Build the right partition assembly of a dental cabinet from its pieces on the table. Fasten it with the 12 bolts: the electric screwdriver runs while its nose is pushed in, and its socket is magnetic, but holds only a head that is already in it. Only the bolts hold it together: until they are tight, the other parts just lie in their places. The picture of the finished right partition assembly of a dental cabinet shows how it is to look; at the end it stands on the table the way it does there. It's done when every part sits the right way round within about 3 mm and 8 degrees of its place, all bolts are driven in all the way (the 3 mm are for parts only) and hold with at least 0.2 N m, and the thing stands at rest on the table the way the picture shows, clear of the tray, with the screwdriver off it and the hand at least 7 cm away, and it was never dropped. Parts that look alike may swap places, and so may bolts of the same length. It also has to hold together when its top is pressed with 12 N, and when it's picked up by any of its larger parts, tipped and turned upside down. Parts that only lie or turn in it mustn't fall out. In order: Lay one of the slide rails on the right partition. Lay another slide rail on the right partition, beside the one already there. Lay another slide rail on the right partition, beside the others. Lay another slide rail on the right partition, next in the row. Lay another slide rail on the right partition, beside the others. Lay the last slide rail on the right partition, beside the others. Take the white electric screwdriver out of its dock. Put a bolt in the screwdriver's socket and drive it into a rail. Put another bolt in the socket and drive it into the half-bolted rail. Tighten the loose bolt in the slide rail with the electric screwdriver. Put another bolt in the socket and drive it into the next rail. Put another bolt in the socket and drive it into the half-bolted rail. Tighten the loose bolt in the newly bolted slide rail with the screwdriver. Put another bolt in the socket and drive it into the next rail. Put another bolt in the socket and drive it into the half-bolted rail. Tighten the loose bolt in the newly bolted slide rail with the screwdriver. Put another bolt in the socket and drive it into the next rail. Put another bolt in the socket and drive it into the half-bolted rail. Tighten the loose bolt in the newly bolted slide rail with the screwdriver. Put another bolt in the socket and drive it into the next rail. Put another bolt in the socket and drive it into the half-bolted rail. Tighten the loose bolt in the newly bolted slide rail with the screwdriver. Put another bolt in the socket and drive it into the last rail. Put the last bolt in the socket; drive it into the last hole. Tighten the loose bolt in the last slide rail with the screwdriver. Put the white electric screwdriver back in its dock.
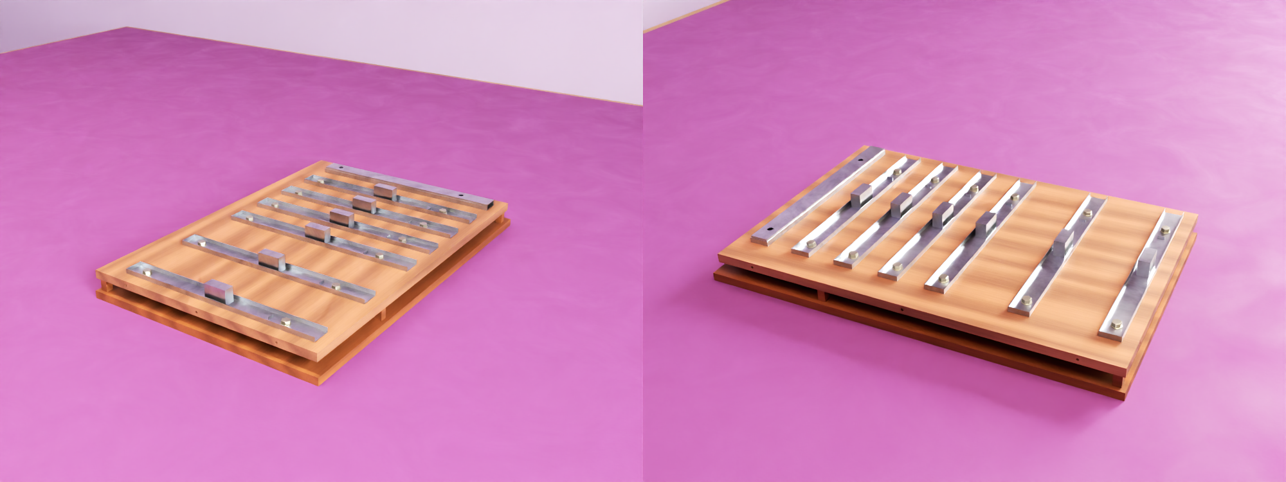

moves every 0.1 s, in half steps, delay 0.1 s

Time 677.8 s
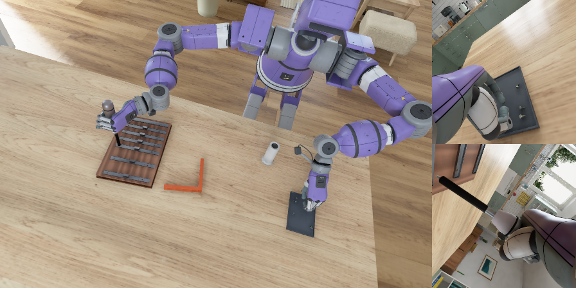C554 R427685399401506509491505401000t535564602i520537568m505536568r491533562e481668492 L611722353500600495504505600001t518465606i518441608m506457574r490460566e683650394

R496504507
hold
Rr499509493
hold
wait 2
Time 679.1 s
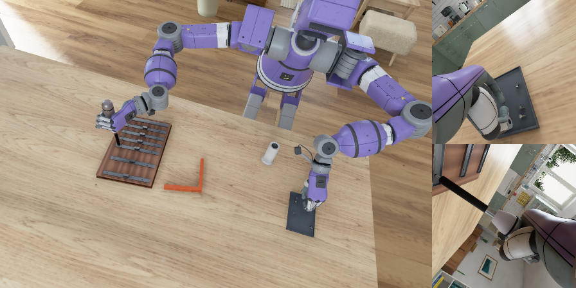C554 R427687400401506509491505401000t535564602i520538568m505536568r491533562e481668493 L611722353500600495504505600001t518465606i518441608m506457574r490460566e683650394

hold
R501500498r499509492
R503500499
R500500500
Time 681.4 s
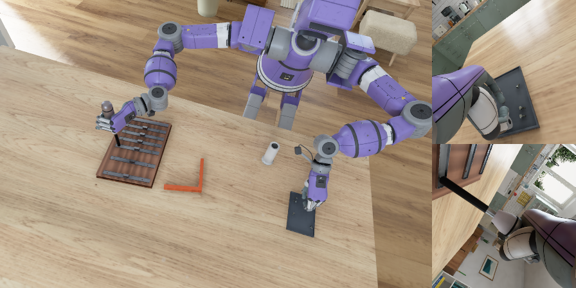C554 R427689400401507509491504401000t535564602i520538568m506536568r491533562e482668493 L612722353500600495504505600001t518465606i518441608m506457574r490460566e683650394

hold
hold
hold
R500508500
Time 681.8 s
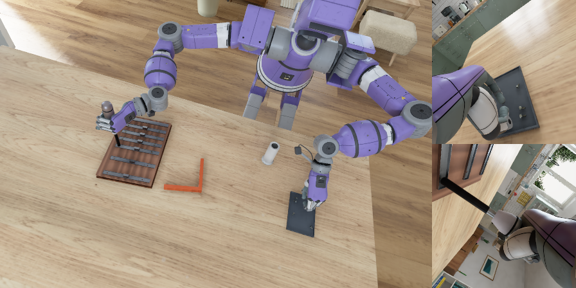C554 R427689400401507509491504400000t535564602i520538568m506536568r491533562e482668493 L612722353500600495504505600001t518465606i518441608m506457574r490460566e683650394

Ri501508489m500507492
hold
R500508500
hold
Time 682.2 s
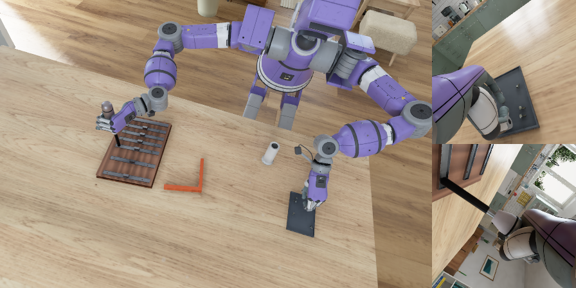C554 R427689400401507509491504400000t535564602i520538568m506536568r491533562e482668493 L612722353500600495504505600001t518465606i518441608m506457574r490460566e683650394

hold
R501508498m499507492
hold
R500508500
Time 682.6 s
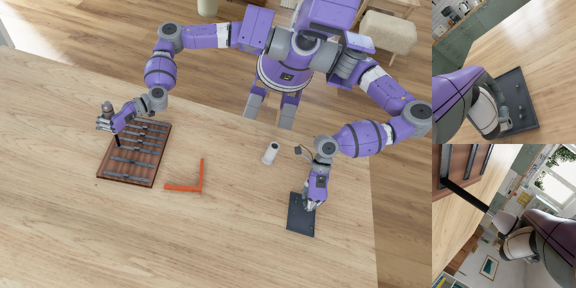C554 R427689400401507509491504400000t535564602i520538568m505536568r491533562e482669493 L612722353500600495504505600001t518465606i518441608m506457574r490460566e683650394

hold
hold
R500508500
Rm500507491r499508492
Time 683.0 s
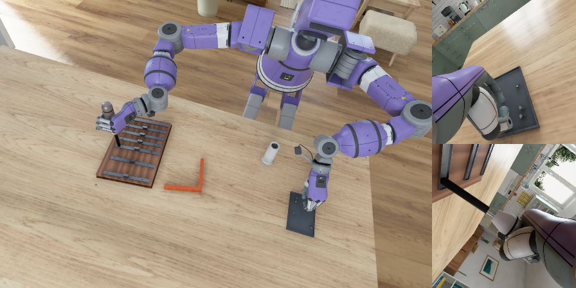C554 R427689400401507509491504400000t535564602i520538568m505536568r491533562e482669493 L612722353500600495504505600001t518465606i518441608m506457574r490460566e683650394

hold
R500508500
Rm501507492
hold
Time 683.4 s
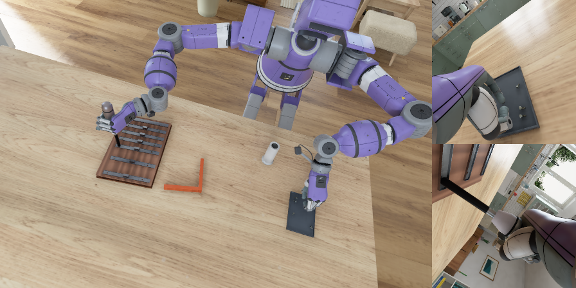C554 R427689400401507509491504400000t535564602i520537568m505536568r490533562e482669493 L612722353500600495504505600001t518465606i518441608m506457574r490460566e683650394

hold
hold
hold
hold
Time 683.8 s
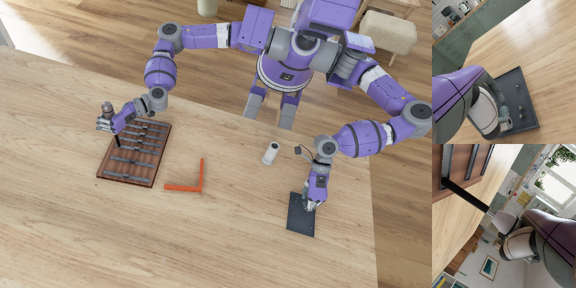C554 R427690400401507509491504400000t535564602i520537568m506536568r490533562e482669493 L612722353500600495504505600001t518465606i518441608m506457574r490460566e683650394

Rr500509493
hold
R499506502501502503500m500507491
hold
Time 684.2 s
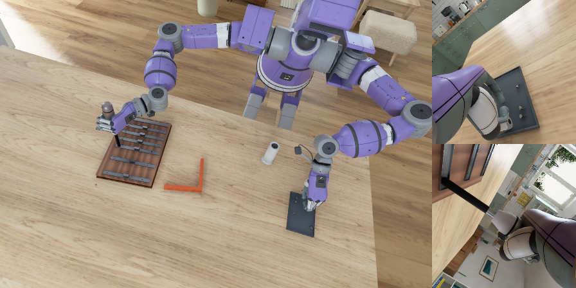C554 R427690400401507509491504400000t535564602i520538568m506536568r491533562e482669493 L612722353500600495504505600001t518465606i518441608m506457574r490460566e683650394

hold
hold
hold
R499506497502498501500i501508488
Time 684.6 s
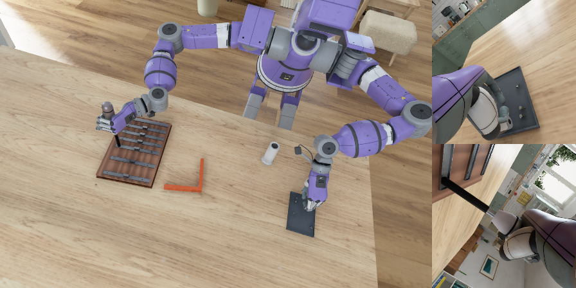C554 R427689400401507510491504401000t535564602i520538568m506536568r491533562e482669493 L612722353500600495504505600001t518465606i518441608m506457574r490460566e683650394

R499506496502494501500
R501502496501492503500
R501502496501492503500
hold
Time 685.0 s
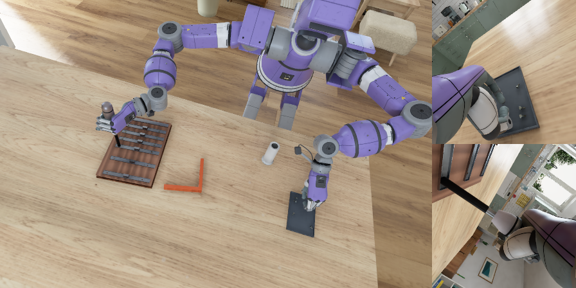C554 R427689399400507506495505400000t535564602i520538568m506536568r491533562e481668494 L611722353500600495504505600001t518465606i518441608m506457574r490460566e683650394

R500504500r499508492
R502502501
R503496499m499507491
R501490498
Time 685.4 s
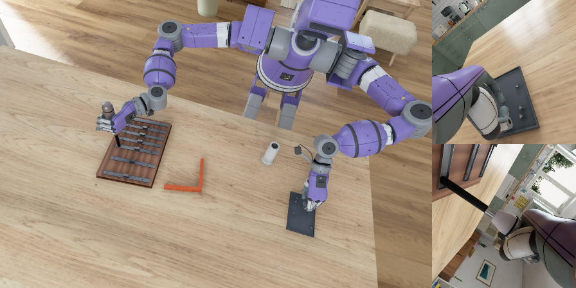C554 R427689399400507505496505400000t535564602i520537568m505536568r491533562e481668494 L611722353500600495504505600001t518465606i518441608m506457574r490460566e683650394

R501484498
R502484501
hold
hold
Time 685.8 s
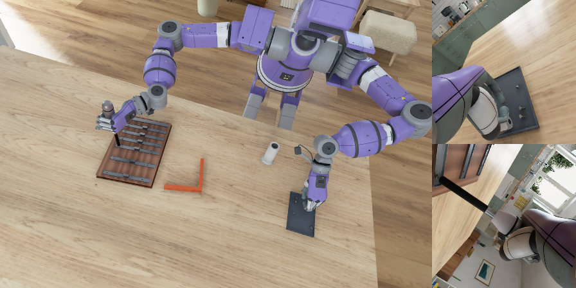C554 R427687399400506504496505400000t535564602i520537568m505536568r491533562e481667494 L611722353500600495504505600001t518465606i518441608m506457574r490460566e683649394

hold
Rm500508492r499509493
R500498500
hold
R500498500
hold
Rm501507492
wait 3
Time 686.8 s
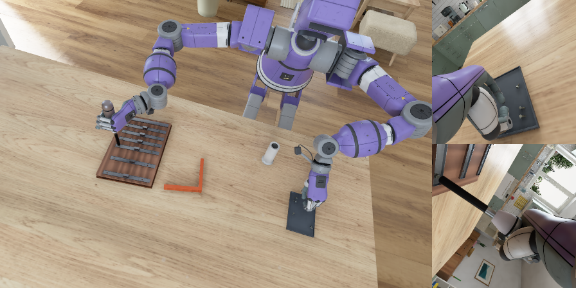C554 R427687399400506505496505400000t535564602i520537568m506536568r491533562e481667494 L611722353500600495504505600001t518465606i518441608m506457574r490460566e683650394

hold
hold
hold
Rm500507491
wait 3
Rm499507492
R502496501
R507490498
R516482497499498497500i501509489
R532474492499496497500
R554468484500494500500
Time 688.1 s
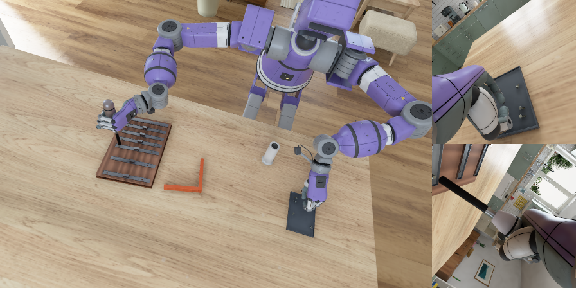C554 R429685398400506504497505400000t535564602i520538568m505536568r491533562e481666494 L611722353500600495504505600001t518465606i518441608m506457574r490460566e683650394

R570472479500494500500
R580484474501492498500
R586500469501490498500m500507492
R587510474500492500500
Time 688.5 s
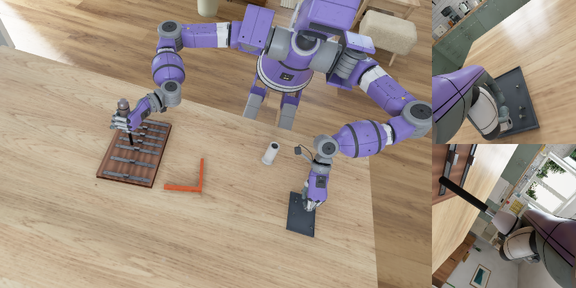C554 R447680392400506496504505400000t535564602i520538568m505536568r491533562e482669491 L611722353500600495504505600001t518465606i518441608m506457574r490460566e683649394

R570520481500494500500r500509492
R548522488499494497500
R527518494
R511510497m501507492
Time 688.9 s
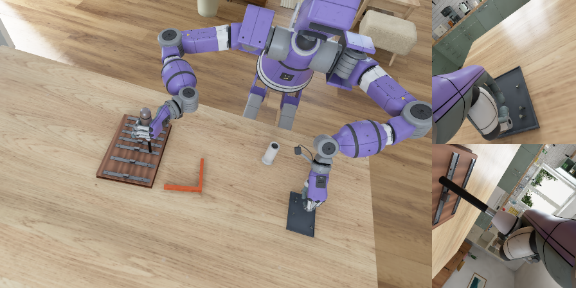C554 R458684389400506493508505400000t535564602i520538568m505536568r491533562e483673488 L611722353500600495504505600001t518465606i518441608m506457574r490460566e683650394

R507504498500500500500
Re499494497
hold
hold
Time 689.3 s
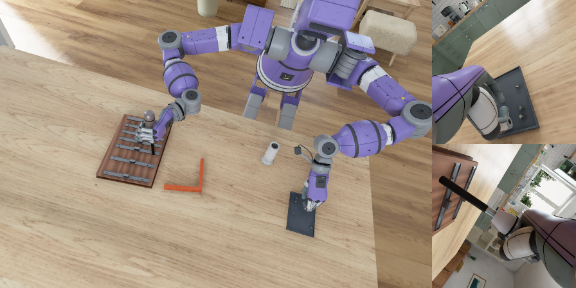C554 R459685389400505493508504400000t535564602i520538568m506536568r491533562e483673487 L611722353500600495504505600001t518465606i518441608m506457574r490460566e683649394

hold
R500498500r499509493
Rm500507491
hold
hold
Rm499507491
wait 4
Rr499508492
hold
hold
hold
Rm500508492
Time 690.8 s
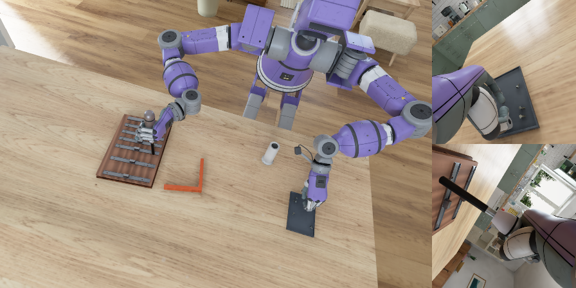C554 R459685389400505493508505400000t535564602i520538568m506536568r491533562e483673487 L611722353500600495504505600001t518465606i518441608m506457574r490460566e683649394

hold
hold
hold
Rm501507492r499509493
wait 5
Rm500507491
hold
hold
R499498502
R495502509
R492504516
R492506518m499507492
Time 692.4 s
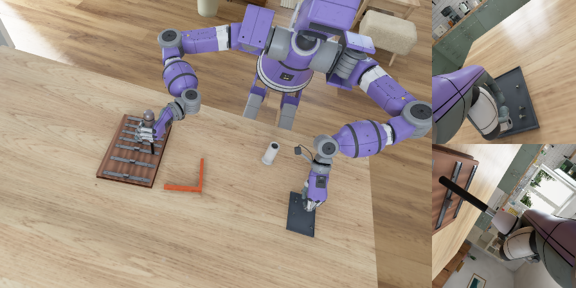C554 R458686391400505493508505400000t535564602i520538568m506536568r491533562e482672489 L611722353500600495504505600001t518465606i518441608m506457574r490460566e683649394

R491506514
R494504506501500498500
hold
hold
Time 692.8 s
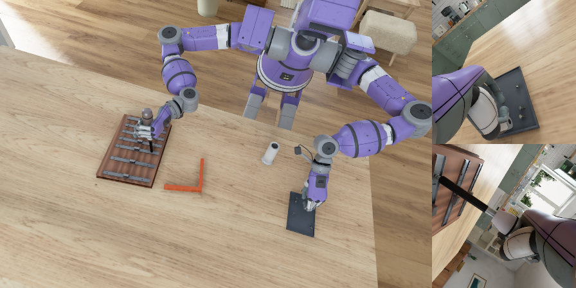C554 R457687392400506492508505400000t535564602i520538568m505536568r491533562e482671491 L611722353500600495504505600001t518465606i518441608m506457574r490460566e683649394

hold
hold
Rm500507491
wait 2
R500500500
R499502502r499508492
R499504502m501507491
hold
R500502500
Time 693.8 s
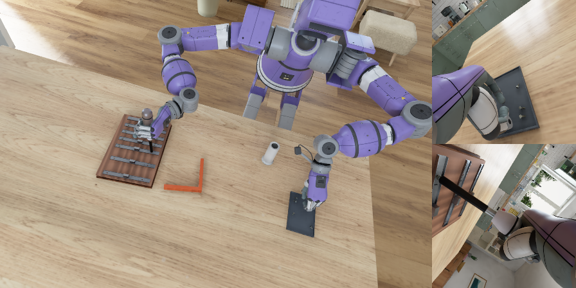C554 R457687393400506492508505400000t535564602i520538568m506536568r490533562e482671491 L611722353500600495504505600001t518465606i518441608m506457574r490460566e683649394

R500502500
R500502500
R500502500
R500504500
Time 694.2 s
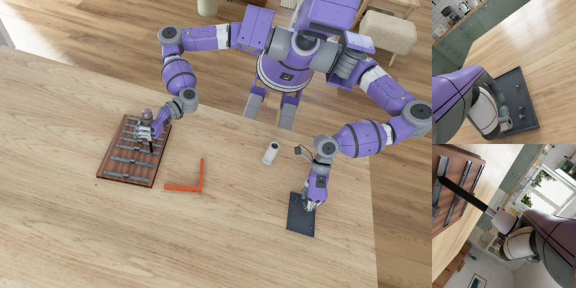C554 R457688393400506492508505400000t535564602i520538568m506536568r490533562e482671491 L611722353500600495504505600001t518465606i518441608m506457574r490460566e683649394

R500498500
Rm500508492r500509493
hold
hold
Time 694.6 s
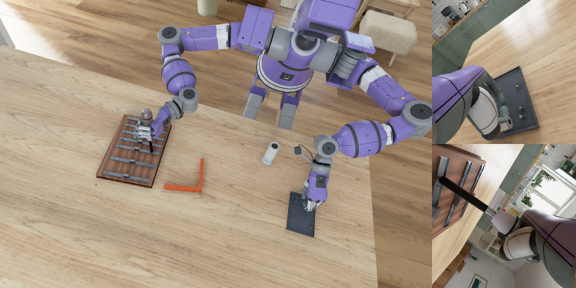C554 R457688393400506492508505400000t535564602i520538568m506536568r491533562e482671491 L611722353500600495504505600001t518465606i518441608m506457574r490460566e683650394

hold
R500500500
hold
Rm499507491
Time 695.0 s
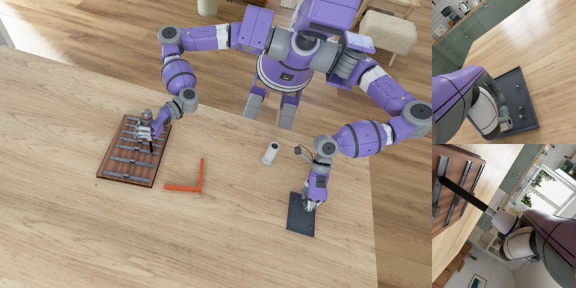C554 R457688393400506492508505400000t535564602i520538568m506537568r491533562e482671491 L611722353500600495504505600001t518465606i518441608m506457574r490460566e683649394

R499502502500500500500i502508488
R497504501
R497506501
R497508501
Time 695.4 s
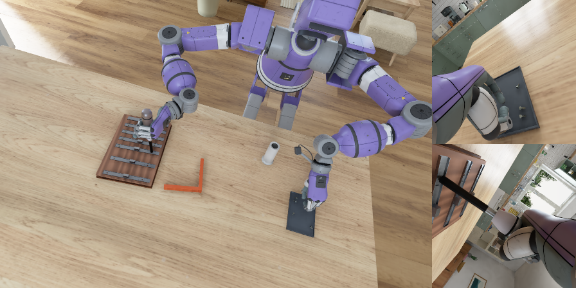C554 R457688393400506492508504400000t535564602i520537568m505536568r491533562e482671491 L612722353500600495504505600001t518465606i518441608m506457574r490460566e683649394

R497510501
hold
R499508502i501508489r499509492
hold
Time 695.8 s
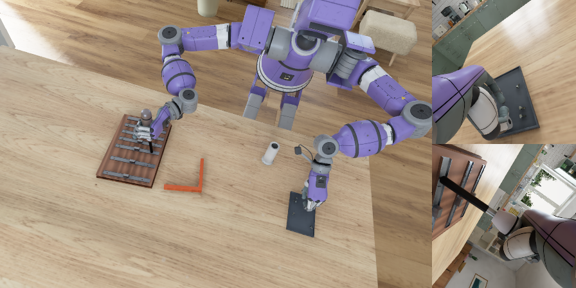C554 R456689393401507493508504400000t535564602i520537568m505536568r491533562e482671491 L612722353500600495504505600001t518465606i518441608m506457574r490460566e683650394

Rm500507492
hold
hold
hold
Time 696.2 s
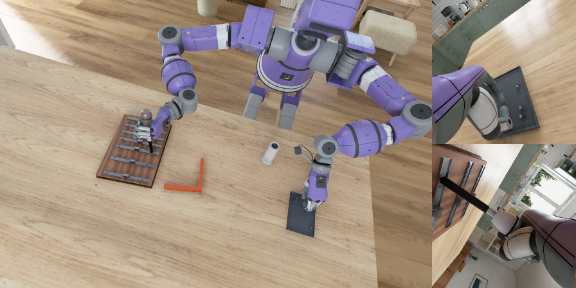C554 R457689393401507493508504400000t535564602i520537568m505536568r491533562e482671491 L612722353500600495504505600001t518465606i518441608m506457574r490460566e683650394

hold
Rm501507492
R499508502
hold
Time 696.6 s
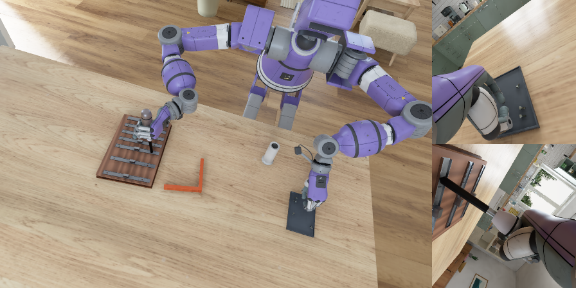C554 R457689393401507493508504400000t535564602i520538568m506536568r491533562e482671491 L612722353500600495504505600001t518465606i518441608m506457574r490460566e683649394

hold
hold
Ri501508489
hold
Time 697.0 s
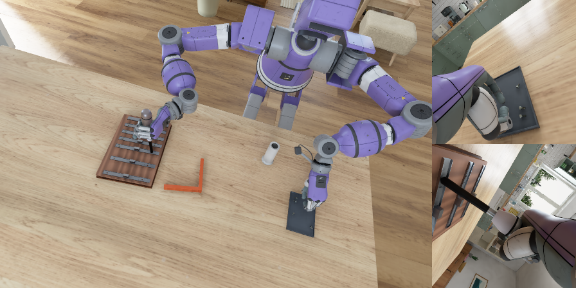C554 R457689393401507493508504400000t535564602i520538568m506536568r491533562e482671491 L612722353500600495504505600001t518465606i518441608m506457574r490460566e683649394

hold
Rm500507491
R500508500
hold
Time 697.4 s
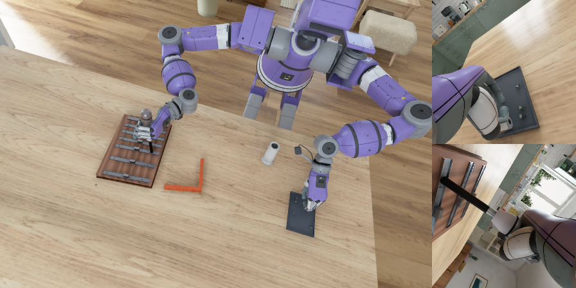C554 R457689393401507493508504400000t535564602i520538568m506536568r491533562e482671491 L612722353500600495504505600001t518465606i518441608m506457574r490460566e683649394

Ri500509489
Rm499507492r499509493
hold
hold
